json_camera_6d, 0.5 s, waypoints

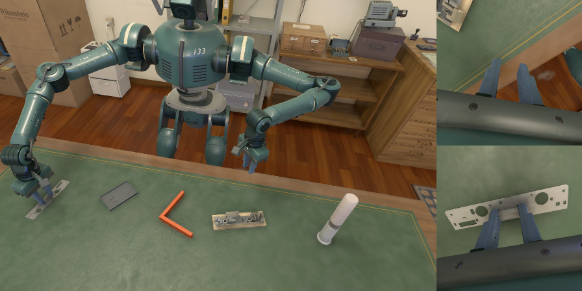R -616 183 902, -5 73 68, -29 64 -71, 28. L 109 77 905, -6 73 68, -50 -61 61, 25. Base. Camera 796, 6 -73 -68
{"right": {"position": [-0.616, 0.183, 0.902], "rotation": [0.955, 0.236, -0.181, -0.292, 0.637, -0.714], "gripper": 0.028}, "left": {"position": [0.109, 0.077, 0.905], "rotation": [-0.862, 0.308, -0.402, -0.503, -0.611, 0.611], "gripper": 0.025}, "base": [0.000, 0.000, 0.000]}

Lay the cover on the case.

{"right": {"position": [-0.615, 0.177, 0.896], "rotation": [0.955, 0.236, -0.181, -0.293, 0.637, -0.713], "gripper": 0.000}, "left": {"position": [0.109, 0.078, 0.905], "rotation": [-0.862, 0.308, -0.402, -0.503, -0.611, 0.611], "gripper": 0.025}, "base": [0.000, 0.000, 0.000]}
